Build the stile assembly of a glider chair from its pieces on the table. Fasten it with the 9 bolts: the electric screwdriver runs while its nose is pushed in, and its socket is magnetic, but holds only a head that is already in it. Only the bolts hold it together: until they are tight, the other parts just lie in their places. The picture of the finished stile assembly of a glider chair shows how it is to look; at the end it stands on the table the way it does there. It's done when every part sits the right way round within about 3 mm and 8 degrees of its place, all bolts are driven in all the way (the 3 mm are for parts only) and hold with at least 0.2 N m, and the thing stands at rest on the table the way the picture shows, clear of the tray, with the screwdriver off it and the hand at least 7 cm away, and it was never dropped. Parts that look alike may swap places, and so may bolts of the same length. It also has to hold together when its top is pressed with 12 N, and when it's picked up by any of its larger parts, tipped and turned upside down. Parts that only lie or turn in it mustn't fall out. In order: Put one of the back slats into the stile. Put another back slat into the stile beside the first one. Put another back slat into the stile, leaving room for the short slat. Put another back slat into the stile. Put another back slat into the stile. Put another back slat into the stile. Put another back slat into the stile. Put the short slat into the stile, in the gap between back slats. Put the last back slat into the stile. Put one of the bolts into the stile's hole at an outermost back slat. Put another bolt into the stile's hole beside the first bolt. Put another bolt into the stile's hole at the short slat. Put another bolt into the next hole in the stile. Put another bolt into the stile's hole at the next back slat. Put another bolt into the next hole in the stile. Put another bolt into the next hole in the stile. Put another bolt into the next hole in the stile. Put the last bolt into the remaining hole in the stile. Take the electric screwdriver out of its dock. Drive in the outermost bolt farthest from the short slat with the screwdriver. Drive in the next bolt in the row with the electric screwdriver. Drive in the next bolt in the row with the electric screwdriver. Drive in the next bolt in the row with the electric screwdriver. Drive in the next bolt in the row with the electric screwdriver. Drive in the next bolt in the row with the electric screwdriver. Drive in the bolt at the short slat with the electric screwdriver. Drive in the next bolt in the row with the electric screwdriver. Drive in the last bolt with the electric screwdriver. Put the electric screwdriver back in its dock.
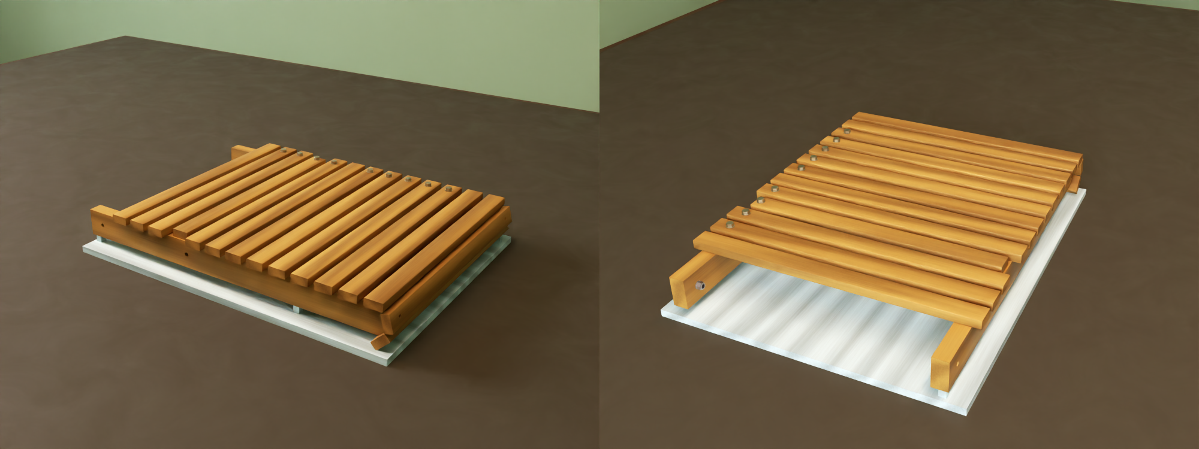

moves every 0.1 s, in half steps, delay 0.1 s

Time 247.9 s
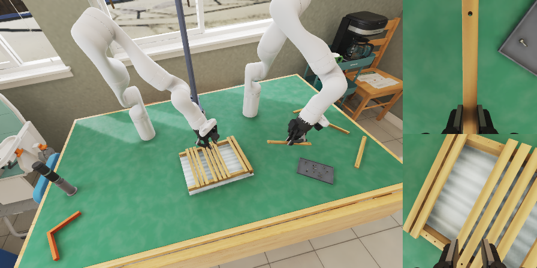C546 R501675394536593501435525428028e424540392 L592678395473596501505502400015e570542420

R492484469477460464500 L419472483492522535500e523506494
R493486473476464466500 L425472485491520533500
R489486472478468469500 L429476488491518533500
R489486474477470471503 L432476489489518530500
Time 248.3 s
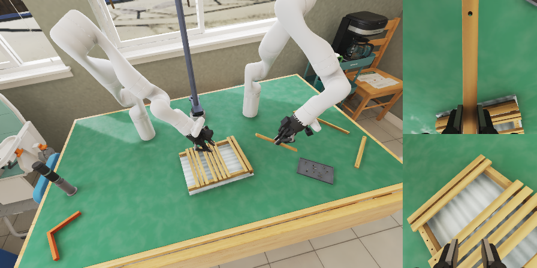C546 R500672388558581499465524409028e412540389 L576672392452588501490496401015e574542421

R491488474477474473500 L437478488490516528500
R491488479476476474500 L443478488490514526500
R492488477476478474500 L443478490490514526500
R490488476474480476500 L443478488488512526500
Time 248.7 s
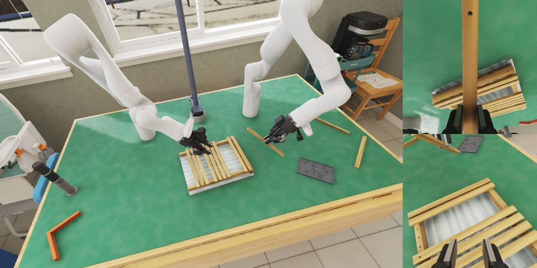C546 R498669383573569499487512402031e409541387 L563667390436577502480486403015e578544419

R492490477474482476500 L445476488489512524500
R492490477474482476503 L445476488489510524500
R493490475472484475500e495538451 L443476488487510525500
R491490474470484475500 L441478489486510527500
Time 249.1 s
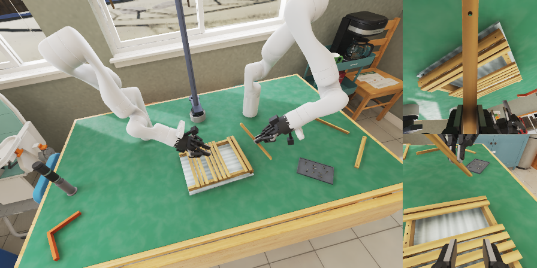C546 R496666378584555498502493400034e406546379 L551662387424565503475474407015e581546417

R491490479470484475500 L443478490486510527500
R491490474468486474500e483556441 L441478489484510527500e509520477
R491488473464488473500 L437476488484508527500
R489488472463488471500 L434476490484508529500
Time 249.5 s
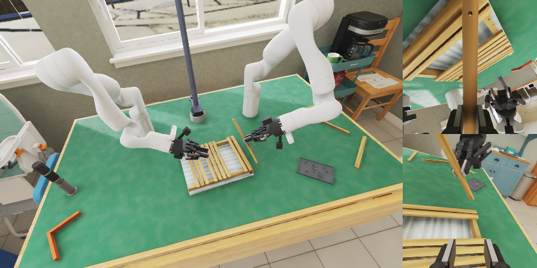C546 R494663373592538497510469405034e404555369 L539657385413550503474459412015e584550413

R489488472463490471505e478572440 L433474487483508531500
R489486472461492470500 L431470487481508532500
R491486474460492472500 L425468487478508533500
R491488474464496473496 L423466486477506535500
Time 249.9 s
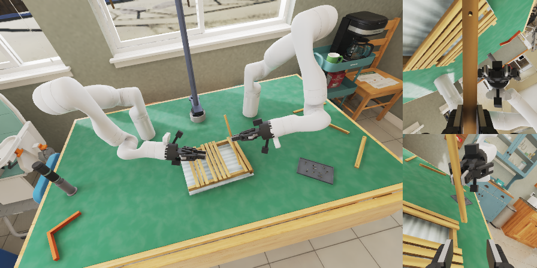C546 R491660367598517496507442419039e399568357 L524652383405530504479443421015e586555407

R491488479467496476500 L422466488477504535500
R494492484476498481500 L433472487479502531500
R496496486485500487500 L445478488482500526500
R499498496493500494500 L463484492489500518500
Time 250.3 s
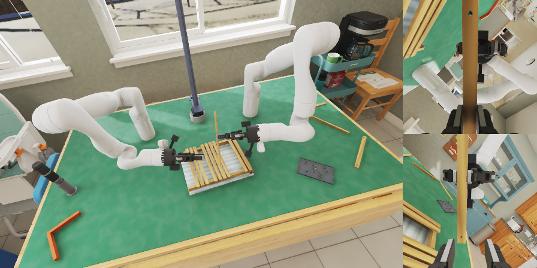C546 R490658364600502496499426433036e393580350 L509645380400508504492428431015e587563400

L476490497493500510500
L490496499
hold
hold
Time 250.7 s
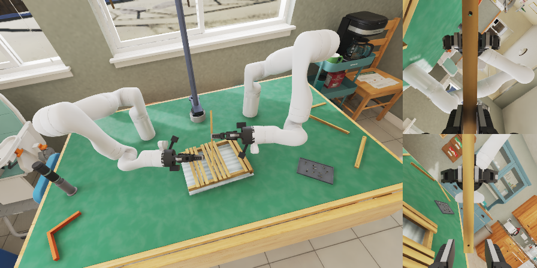C546 R489657363600500496498424435036e392583349 L505643379400501504497424435015e587567397

L500500500
hold
L500500500499500502500
hold
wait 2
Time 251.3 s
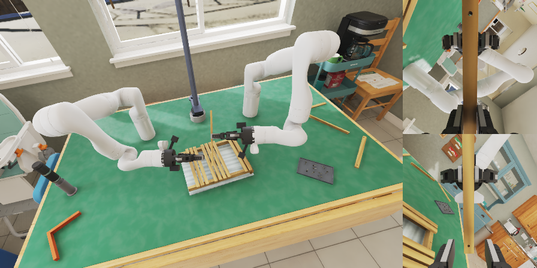C546 R489658363600500496498424435036e392583349 L505643379400500504497424435015e587568396

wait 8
R500500500500500500495
R502500499
R506500500500500500491
R510500501
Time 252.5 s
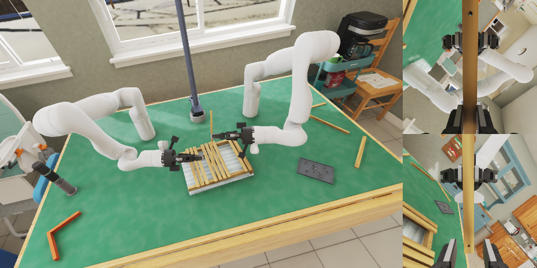C546 R490658363600500496498424435027e392583349 L505643379400500504497424435015e587568396

R515502500
R520502502
R524500503
R522498502
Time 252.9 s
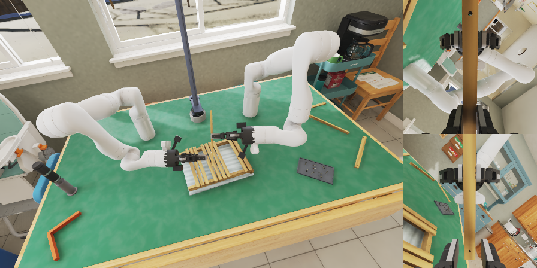C546 R493658363600500496498424435027e395583349 L505643379400501504497424435015e587568396

R520498502
R518500501498500499500
R513500499
R506502500
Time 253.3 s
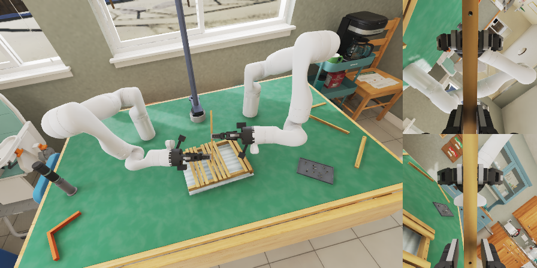C546 R497658363600500496497424435027e399584348 L505643379400501504497424435015e587568396

R504500501
hold
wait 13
R502498499
hold
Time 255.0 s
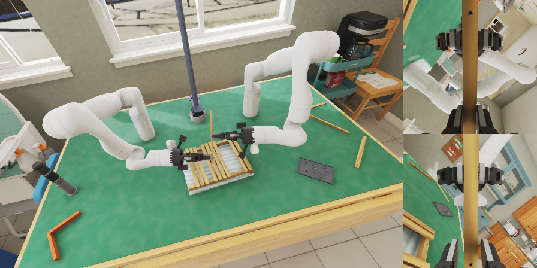C546 R498658364600500496497424435027e399584348 L505643379400500504497424435015e587568396

R502500499
hold
hold
hold
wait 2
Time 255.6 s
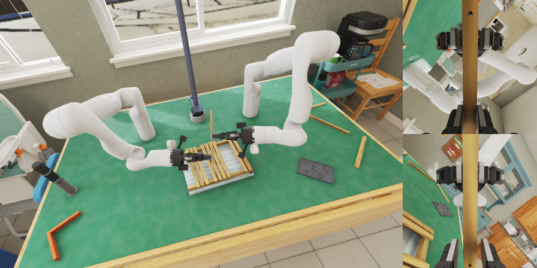C546 R498658363600500496497424435027e400584348 L505643379400500504497424435015e587568396

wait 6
R500498500500500500473
hold
hold
hold
hold
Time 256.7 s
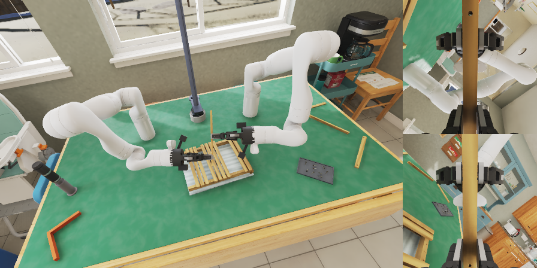C546 R498657363600500496497424435015e400583348 L505643379400500504497424435015e587568396

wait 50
L500500500500500500523
hold
hold
hold
hold
hold
hold
hold
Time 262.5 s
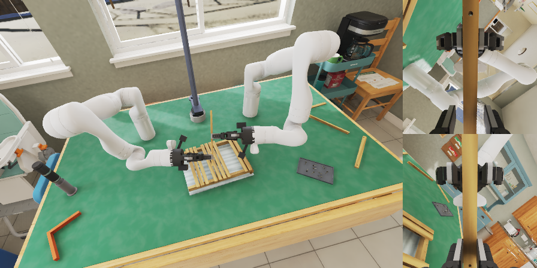C546 R498657363600500496497424435015e400583348 L505643379400501504497424435039e587568396

L502500501
R498502499 L508500500
R494502500 L517500499
R491502502504500501500 L529500500499500498500
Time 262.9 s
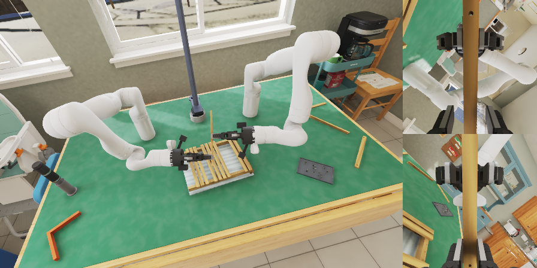C546 R498657363600500496497424435015e399584348 L505643379400500504497424435038e588568397

R490502505507500504500 L542502506497500497500
R491504510514502510500 L556504514491500493500
R494508515524502517500 L568508524486502490500e524480526
R502512523535504524500 L573512535480504484500
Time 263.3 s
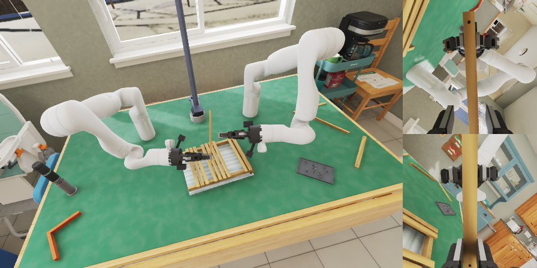C546 R496658364600504496499427431015e399581350 L514644380400503503495422437038e592566399

R504514528540504528500 L574518546476504481500
R508516529542508529500 L567518548474504480500
R509516526541510530500e516426554 L561516549474506480500
R511514526539510530500e505432555 L558516546474506480500
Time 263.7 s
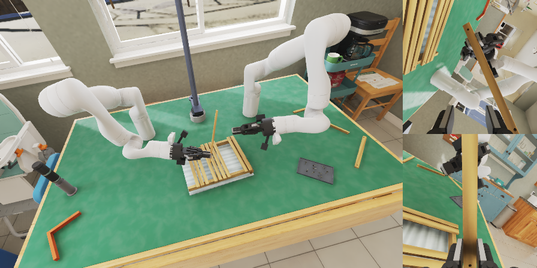C546 R497661369597522495507450414015e403568358 L529647389401516504484414451038e597560407

R508514523535510529500e501438554 L554516543478508483500
R510512524534510526500 L551516540480508484500
R510512524532512526500 L547512538480508484500
R508512523530514525500e520450555 L548512537480508482500
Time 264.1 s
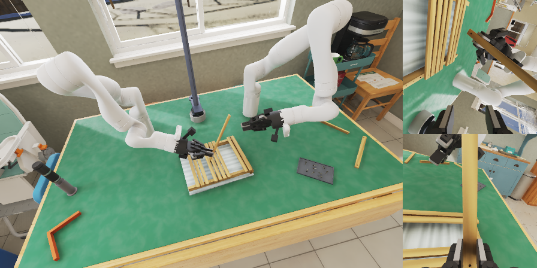C546 R499665375591542497507477403015e405556368 L540650398404529504472410467038e600554415

R508510523528516525500 L548514535480508482500
R508510523528518525500 L548514535480510484500
R508512523528520527500 L552516536480510484500
R508512523530522527500 L552514538480510482500
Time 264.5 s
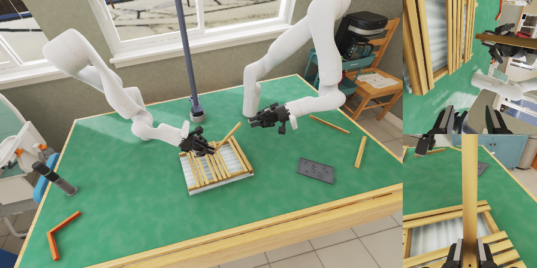C546 R501667379582558498498499400015e410546379 L551653406409541503460410482038e602548423

R509512526530522527500 L554516538480512482500
R510512524528524527500 L554514538480512482500
R509514526525526528500 L553514540482514482500
R509512526525528528500 L553510540482514482500
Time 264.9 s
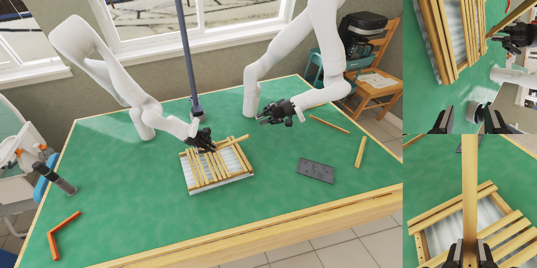C546 R503670385569573499479518404015e412541386 L562656414415552503448415499038e603544431

R509514527525530530500 L559512542481516480500
R511516528526534534500 L564516545477518477500e490480537
R512518532525538536500 L567520548477518477500
R511518534523542538500 L569520549479520477500
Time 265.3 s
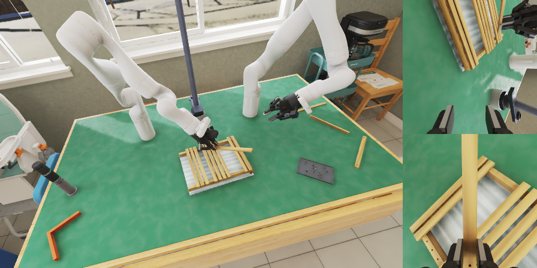C546 R505673390551586500454528416015e417541388 L574659423423564503437424518038e602539439

R511518534520544539500e581500536 L571518551480522476500
R510516536516546538500 L574518554478524475500
R510516536514548539500 L579520558479526473504
R510516530510544538500 L582522561480528474500
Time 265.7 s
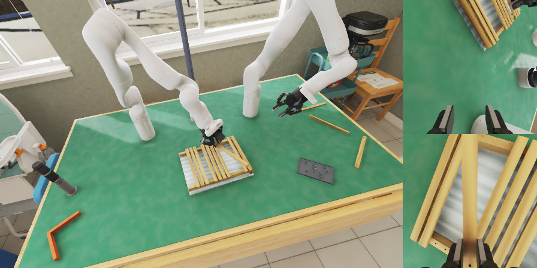C546 R507677397526596503423523440015e433541394 L589663434435576502430440539038e601536448

R511514526507538533500 L582522561481530472500
R509512521503530526500 L583520559483530472497
R506510514501522519500 L585520560485532471500
R505506505501514511500 L587522560485532471500
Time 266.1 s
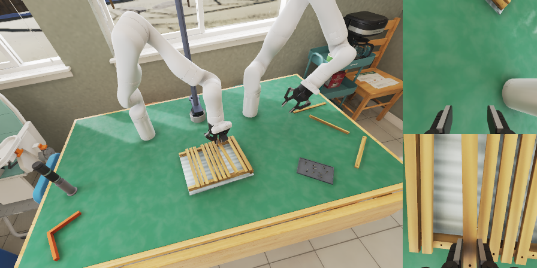C546 R509679404504600504406505466015e449546399 L606667446452588502431461561041e600533457

L586522562485532471500
L586522562489532472500
R500500500 L584522561492534471500
L583522559492534471500
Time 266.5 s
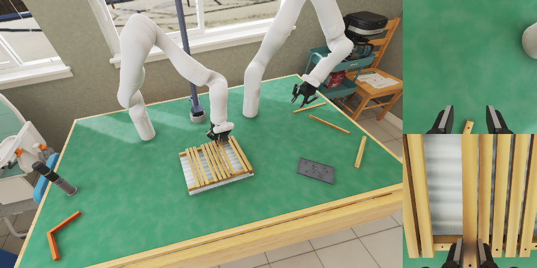C546 R510680404499600505404500472015e452548399 L625672460470595501442481579039e601532464

L581520558494532471504
L576518553495530474500
L564516545498526479500
L546512534499518483500
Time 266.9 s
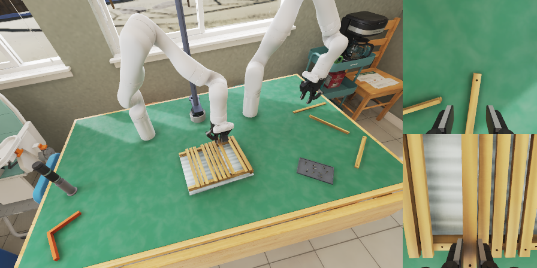C546 R510680404499600505404500472015e452548399 L641676472490599501460495591043e604532470

L535508524499514487497e505500533
L519504514498508491500
hold
L500500500
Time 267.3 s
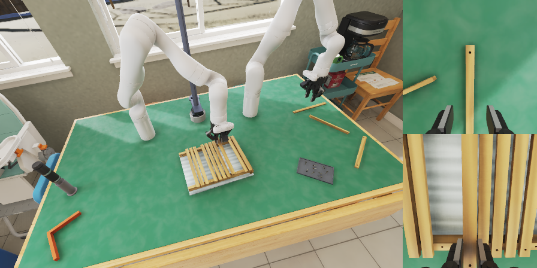C546 R510680404499600505404501472015e452548399 L649678477499600500470499595040e606533476

hold
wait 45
L500500500500500500496
L502504501
R500502500 L508510502500500500493
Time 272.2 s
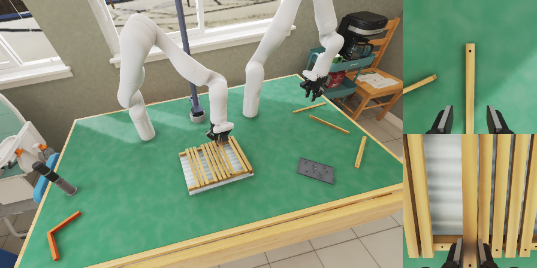C546 R510680404499600505404501472015e452548399 L649678477499600500470500595040e605533477

R500506500 L513522504e530514513
R499510502 L519532507e540520522
R499512504502500501500 L523542509e551526527
R499514504 L531546509e555532532
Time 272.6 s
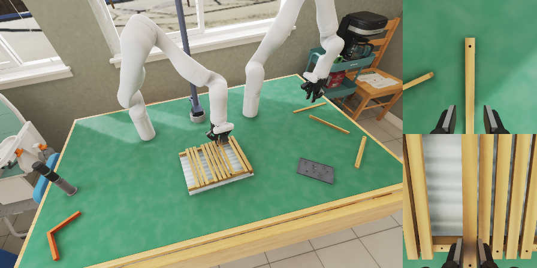C546 R510681404499600505404501472015e453548399 L652682478499600500470500595033e611535479

R499514502 L527550508e557536533
R499514502 L523548507500500500500
R499512502 L515540504
R500508500 L510530503e528520510
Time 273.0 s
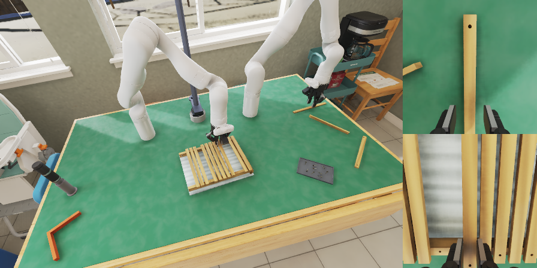C546 R510684405499600505404501472015e454550398 L657692480499600500470500595033e622542484

R500506500 L503520503
L504512501e509508511
R500504500 L500506500
L500502500
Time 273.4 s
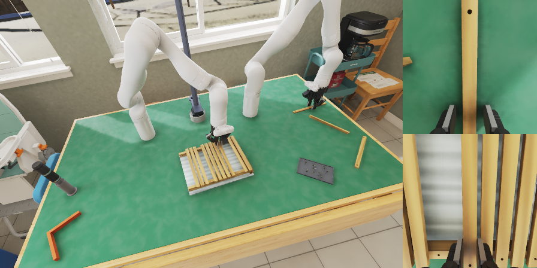C546 R510686405499600505404501472015e455550398 L659697480499600500470500595033e627546486

hold
L500500500500500500467
hold
hold
